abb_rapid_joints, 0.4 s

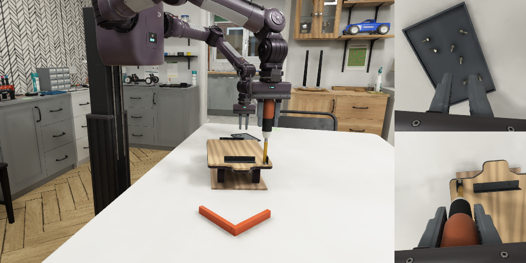R joints 101 27 -125 64 -67 21 23, 607 -252 212, 0 -1 -100, -96 -27 1, 35. L joints 84 50 -122 86 -52 -1 -136, 469 324 57, 0 0 -100, -99 -15 0, 20. Torso joints 809. Base. Camera 633 -1108 395, -27 93 -25, 96 28 1
T_ROB_R: MoveAbsJ [101.2,26.6,-125.3,64.3,-66.6,21.2,23.5], vmax, fine, tool0;
T_ROB_R: g_MoveTo 34.5;
T_ROB_L: MoveAbsJ [83.6,50.5,-122.1,85.6,-52.5,-1.4,-135.7], vmax, fine, tool0;
T_ROB_L: g_MoveTo 19.7;
Set_torso [809.1];
Set_base [0.0,0.0,0.0];

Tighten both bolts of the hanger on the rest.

T_ROB_R: MoveAbsJ [99.8,26.4,-125.4,63.3,-65.6,20.9,23.2], vmax, fine, tool0;
T_ROB_R: g_MoveTo 0.4;
T_ROB_L: MoveAbsJ [83.5,50.3,-122.0,85.3,-52.5,-1.3,-135.7], vmax, fine, tool0;
Set_base [0.0,-0.1,0.0];
